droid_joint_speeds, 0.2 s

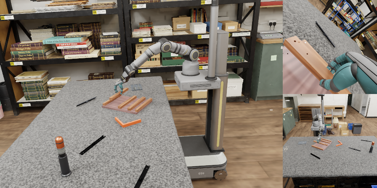R joints -28 60 -18 70 -25 30 72, 640 104 83, -1 0 -100, 87 -50 -1, 20, tips 13 23 105, 18 56 105, 3 56 105. Torso joints 570. Base. Camera 472 1861 743, 0 -93 -36, -100 2 -6

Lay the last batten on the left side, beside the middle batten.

[0.04, 0.16, 0.01, -0.10, 0.02, -0.07, 0.03, 0.93, 0.000, 0.000, 0.000, 0.000, 0.000, 0.000, 0.000, 0.000, 0.000, 0.000, 0.000, 0.000, 0.00]
